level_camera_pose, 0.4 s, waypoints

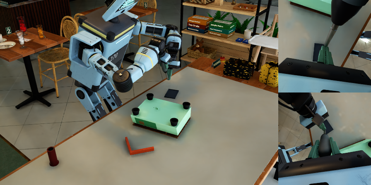R 128 779 1655, 22 87 45, 74 15 -66, 32. L 166 910 1734, -16 93 -32, -90 0 44, 0. Base. Camera 1060, -2 51 86, 100 4 0
R532695664522587545574515434032 L541728684484593468410500544000 B500500500

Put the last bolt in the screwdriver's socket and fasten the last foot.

R532695664523587545574515434000 L541728684484593468410500543015
